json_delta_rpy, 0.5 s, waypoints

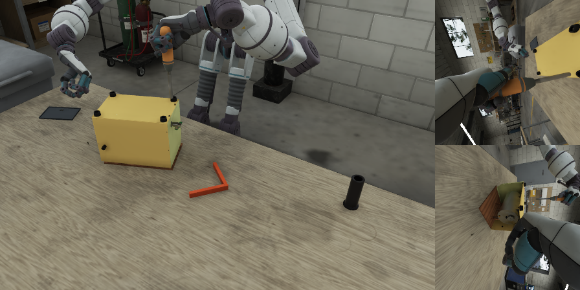R 781 -205 181, 77 13 -63, -16 99 1, 0, tips 24 50 133, 28 64 135, 9 55 89. L 808 214 438, 85 -27 -45, 28 96 -4, 0, tips 85 -117 98, 31 -39 87, 7 -40 73. Base. Camera 1609 871 856, -71 -39 -58, -48 88 0

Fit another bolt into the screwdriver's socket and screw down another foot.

{"right": {"position": {"x": 10.8, "y": 16.9, "z": -50.9}, "rotation": {"roll": 2.3, "pitch": 23.6, "yaw": -23.0}, "grip": 0.04, "thumb": {"thumb_x": 0.0, "thumb_y": -9.5, "thumb_z": -0.6}, "index": {"index_x": -2.2, "index_y": 12.3, "index_z": -0.1}, "middle": {"middle_x": 0.0, "middle_y": 0.0, "middle_z": 4.0}}, "left": {"position": {"x": -0.4, "y": 0.4, "z": 0.6}, "rotation": {"roll": 0.1, "pitch": 0.3, "yaw": 0.0}, "thumb": {"thumb_x": -1.7, "thumb_y": -0.4, "thumb_z": 0.8}, "index": {"index_x": 0.3, "index_y": -0.6, "index_z": -5.6}, "middle": {"middle_x": 0.7, "middle_y": -5.9, "middle_z": -2.6}}, "base": {"forward": 0.0, "left": 0.1, "turn_left": 0.0}}
